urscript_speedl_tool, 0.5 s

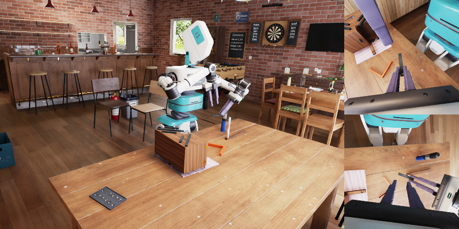R 306 400 1601, 22 96 19, 87 -28 40, 35. L 379 483 1642, -56 82 -11, -19 0 98, 13. Base. Camera 1457, 1 30 96, 100 -4 0

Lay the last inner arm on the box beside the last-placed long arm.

speedl(in_tool([0.010, 0.025, 0.005, 0.19, -0.01, -0.87]), a=5) # right
rq_move(185) # right
speedl(in_tool([0.000, 0.000, 0.000, 0.00, 0.00, 0.00]), a=5) # left
rq_move(243) # left
set_base([0.000, 0.000, 0.000])
